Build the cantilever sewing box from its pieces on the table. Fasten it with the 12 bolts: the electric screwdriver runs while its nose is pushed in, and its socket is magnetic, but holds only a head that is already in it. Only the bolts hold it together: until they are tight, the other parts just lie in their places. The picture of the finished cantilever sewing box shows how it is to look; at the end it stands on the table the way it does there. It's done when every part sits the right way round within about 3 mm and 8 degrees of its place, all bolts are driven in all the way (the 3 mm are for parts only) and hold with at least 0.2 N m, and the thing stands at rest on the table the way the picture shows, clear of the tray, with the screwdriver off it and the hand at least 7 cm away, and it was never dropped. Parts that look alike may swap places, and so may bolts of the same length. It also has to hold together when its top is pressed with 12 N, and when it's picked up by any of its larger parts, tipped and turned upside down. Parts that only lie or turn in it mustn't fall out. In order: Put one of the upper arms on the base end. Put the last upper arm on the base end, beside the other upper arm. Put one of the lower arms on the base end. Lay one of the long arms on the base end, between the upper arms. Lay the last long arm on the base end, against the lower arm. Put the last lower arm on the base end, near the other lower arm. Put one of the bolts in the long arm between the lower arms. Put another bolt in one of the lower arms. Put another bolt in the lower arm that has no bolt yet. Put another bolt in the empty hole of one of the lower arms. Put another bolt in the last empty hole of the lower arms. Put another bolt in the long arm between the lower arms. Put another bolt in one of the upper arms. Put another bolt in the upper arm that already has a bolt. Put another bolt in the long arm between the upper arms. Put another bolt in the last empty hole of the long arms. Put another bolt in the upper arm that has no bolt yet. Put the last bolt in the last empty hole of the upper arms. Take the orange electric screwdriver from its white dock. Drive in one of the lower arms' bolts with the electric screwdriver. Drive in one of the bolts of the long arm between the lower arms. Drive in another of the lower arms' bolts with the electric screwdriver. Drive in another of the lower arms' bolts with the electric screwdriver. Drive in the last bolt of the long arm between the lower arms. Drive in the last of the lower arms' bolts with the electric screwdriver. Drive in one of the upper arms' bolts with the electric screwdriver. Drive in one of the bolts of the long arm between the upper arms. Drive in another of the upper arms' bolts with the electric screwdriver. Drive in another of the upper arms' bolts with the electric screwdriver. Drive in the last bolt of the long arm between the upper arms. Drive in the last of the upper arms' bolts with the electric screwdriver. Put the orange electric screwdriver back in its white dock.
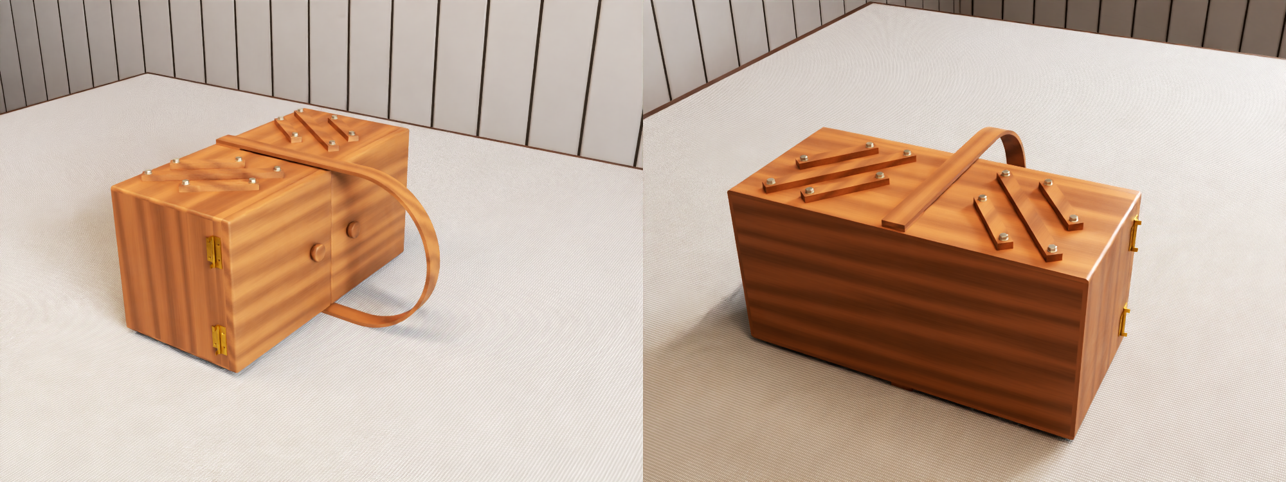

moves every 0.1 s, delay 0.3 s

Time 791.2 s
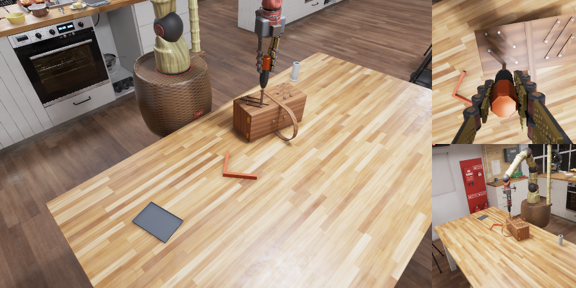C542 R543620495499600501592501538032e468502547

R497502500
hold
R497503501
hold
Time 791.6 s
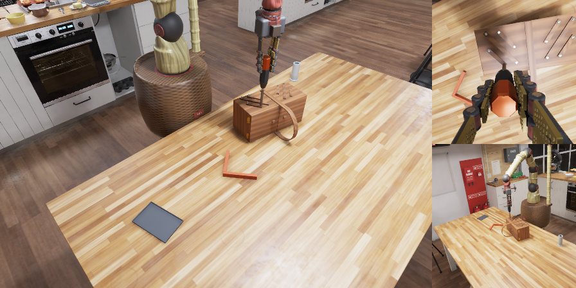C542 R543620495499600500592501538032e468502547

hold
hold
hold
hold
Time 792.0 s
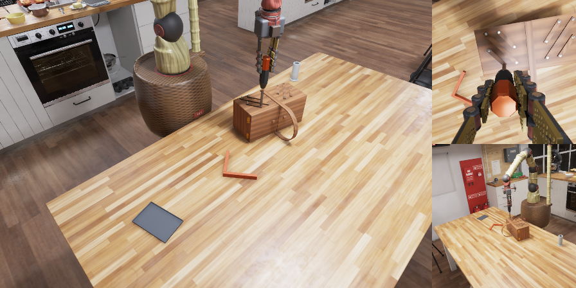C542 R543621495499600500592501538032e468502548

hold
hold
R498503500
hold
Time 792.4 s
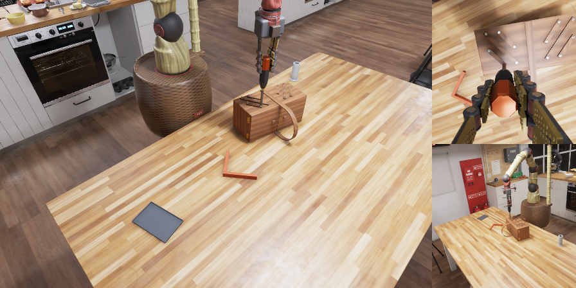C542 R543621495499600500592501538032e468502548

hold
hold
R497502501
hold
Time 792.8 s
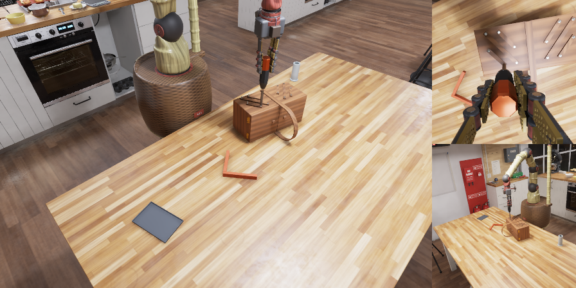C542 R543621495499600501592501538032e468502547

R497503501
hold
hold
R498502500
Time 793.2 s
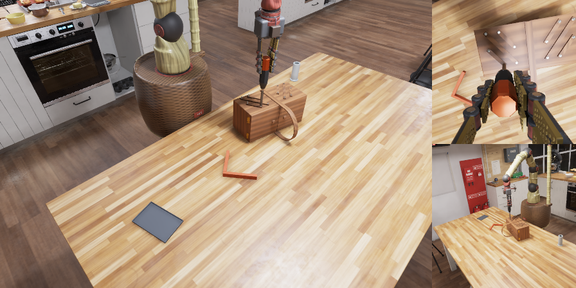C542 R543621495499600500592500538032e468502548

hold
hold
R498503501
hold
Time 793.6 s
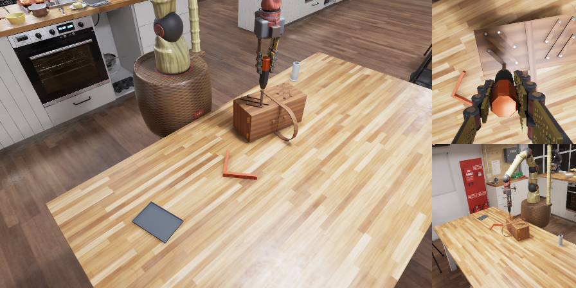C542 R543621495499600500592501538032e468502547

hold
hold
hold
hold
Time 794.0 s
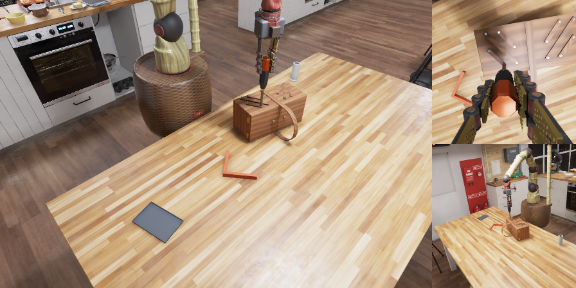C542 R543621495499600500592501538032e468502547

hold
hold
hold
R498503500
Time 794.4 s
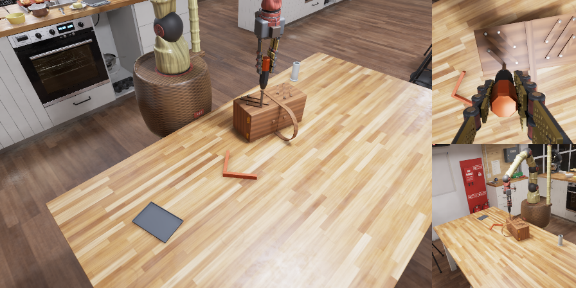C542 R543621495499600500592501538032e468502547

hold
hold
hold
R497502501
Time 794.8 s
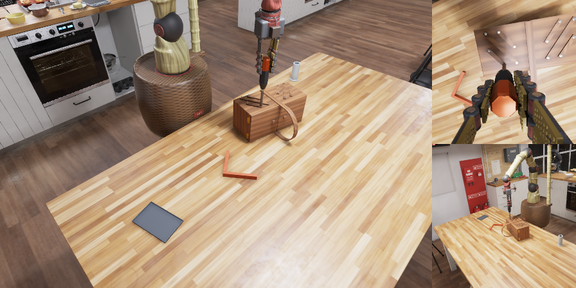C542 R543622495499600500592501538032e468502547

hold
hold
hold
R498503500
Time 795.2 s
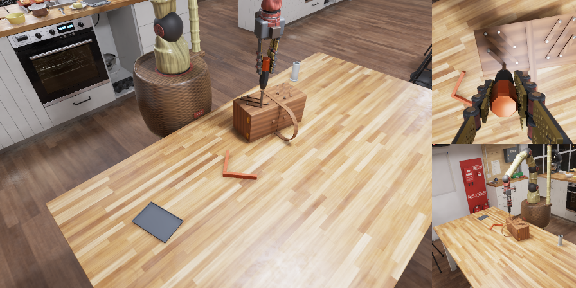C542 R543622495499600500592501538032e468503547

hold
hold
hold
hold
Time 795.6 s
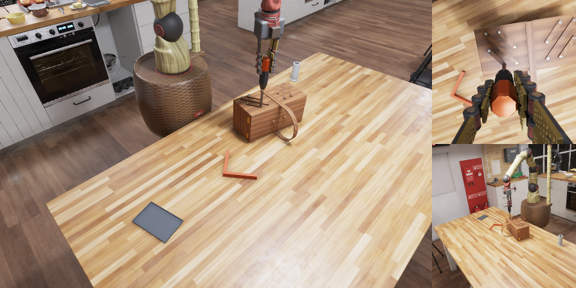C542 R543622495499600500592500539032e468502547

hold
hold
hold
hold
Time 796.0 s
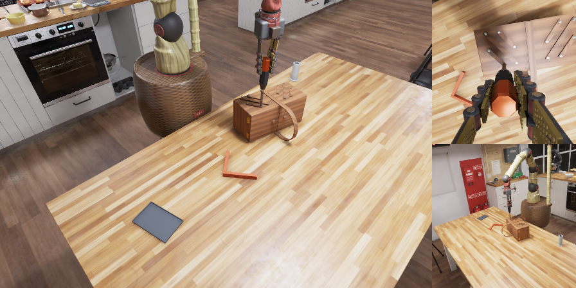C542 R543622495499600501592501538032e468503547

hold
hold
hold
hold
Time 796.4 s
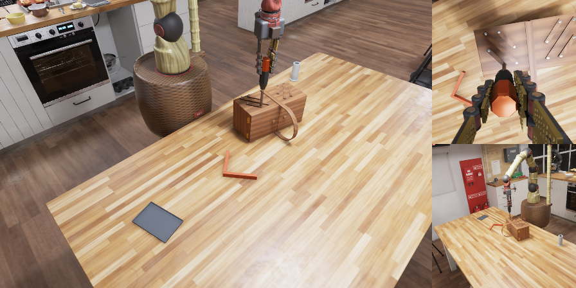C542 R543622495499600501592501538032e468503547

hold
R497501501
R497499501
R497494501
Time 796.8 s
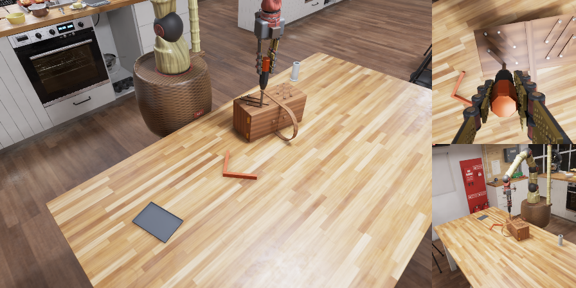C542 R543622495499600501592500538032e468503547

R497491501
R494487502
R488483504
R479486507
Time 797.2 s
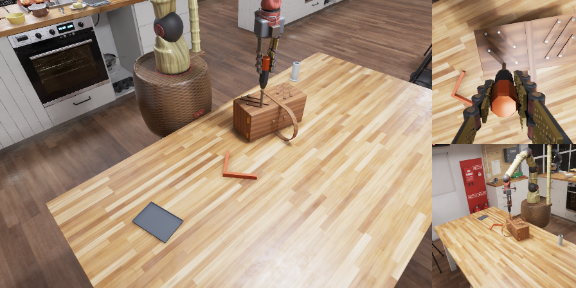C542 R543621495500600500592500538032e467502548

R472492510
R471498511
R476501509
R486503505
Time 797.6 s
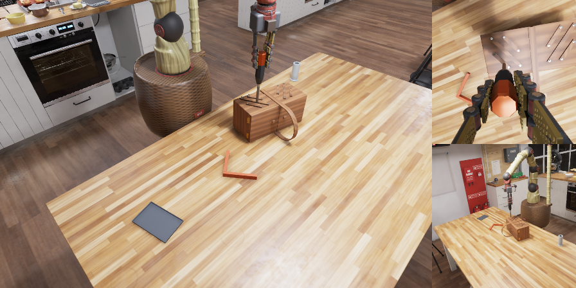C542 R538616497499600501592501538032e463501551

R494501501
R498500500
hold
hold
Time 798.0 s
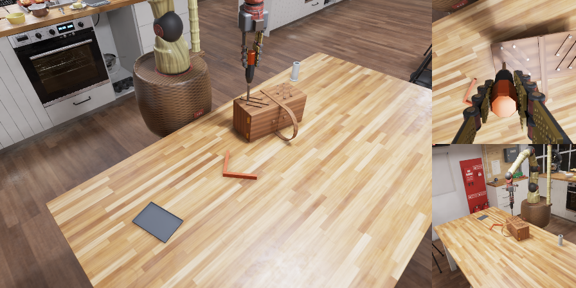C542 R530618500499600501592501538032e457500555

hold
hold
hold
hold
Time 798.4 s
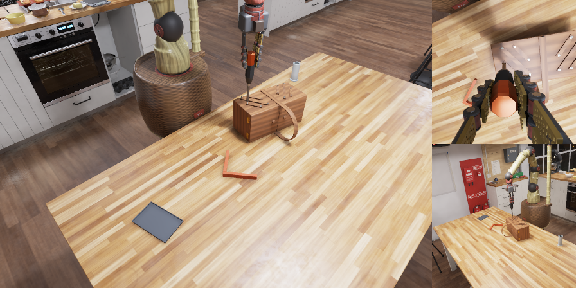C542 R530618501499600501592501538032e456500555

hold
hold
hold
hold
R499499500
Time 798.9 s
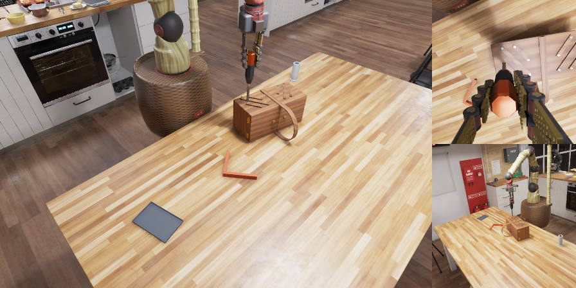C542 R530618500499600501592501538032e456500555

R499501501
R499503501
R499503500
R498503500
R498503499
R498501500
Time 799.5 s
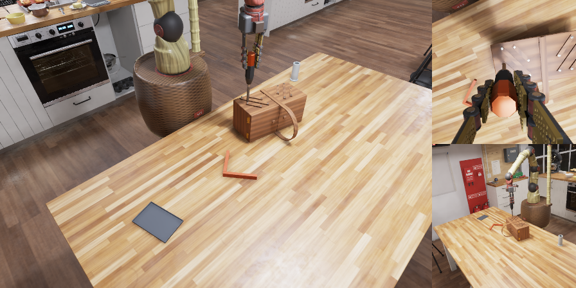C542 R530619501499600501592501538032e457500555

hold
R498501501
R498502501
hold
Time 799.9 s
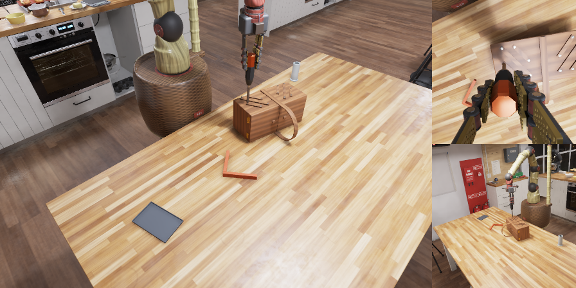C542 R530620501499600501592501538032e457500554

hold
R498502500
R497502500
hold
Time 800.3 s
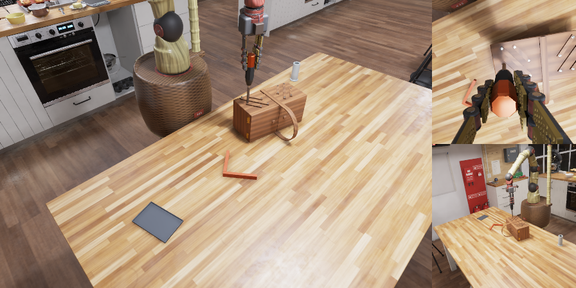C542 R530620501499600500592501538032e457500554

hold
R498502501
hold
R498502500
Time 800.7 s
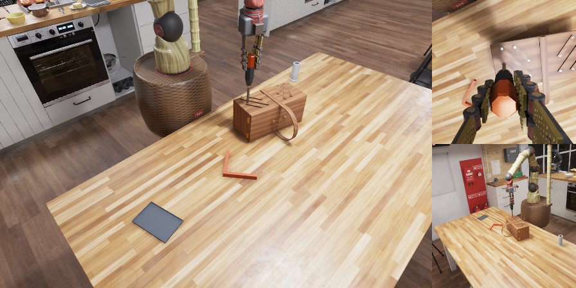C542 R530620501499600501592501538032e458500554

hold
hold
R497502501
hold
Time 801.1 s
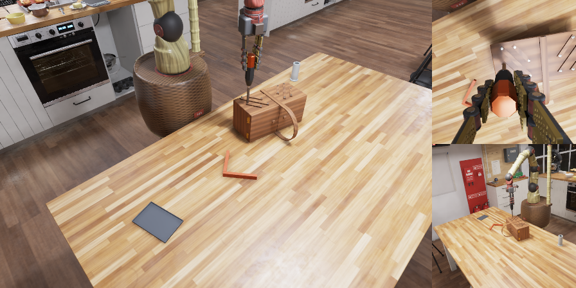C542 R530620501499600501592501538032e458500554

hold
R498502500
hold
hold
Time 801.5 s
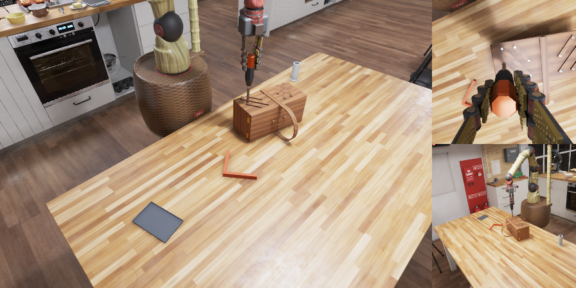C542 R530621501499600501592501538032e457500554

hold
R497502501
hold
hold
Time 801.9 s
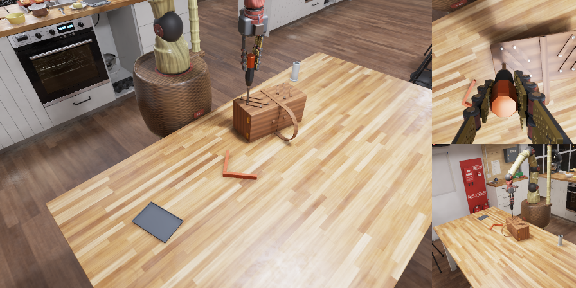C542 R530621501499600501592501538032e458500554

hold
R498503500
hold
hold
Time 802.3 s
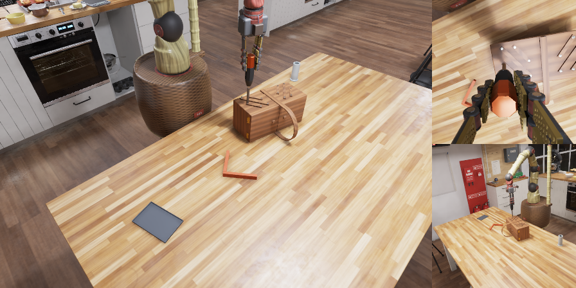C542 R530621501499600501592500538032e457500554

hold
hold
hold
hold
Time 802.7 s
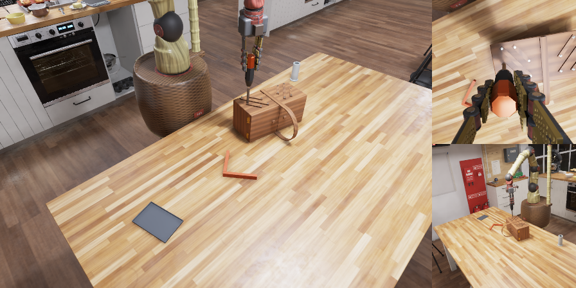C542 R530621501499600501592501538032e458500554

hold
R498503501
hold
hold
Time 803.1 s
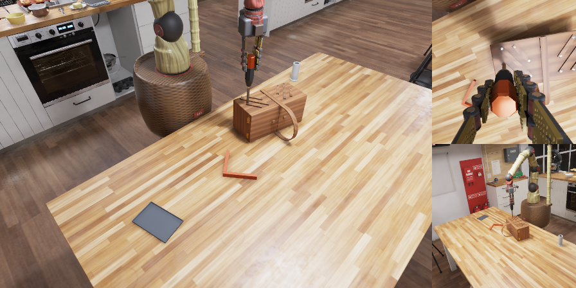C542 R530621501499600501592501538032e458500554

hold
R497502500
hold
hold
